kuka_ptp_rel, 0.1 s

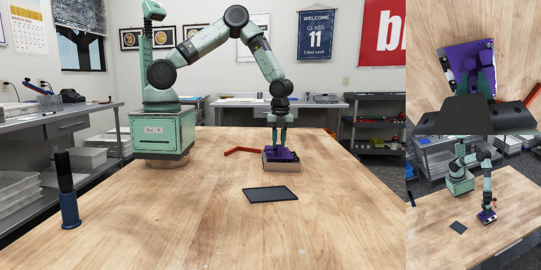R joints -25 52 -26 106 41 32 59, 466 16 94, -1 0 -100, -100 -5 1, 21. Camera 391 -1065 372, -21 95 -22, 98 21 -2

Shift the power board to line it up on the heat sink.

PTP_REL {A1 0.13, A2 0.01, A3 -0.05, A4 -0.11, A5 -0.06, A6 0.12, A7 -0.07}
GRIP(0.3)
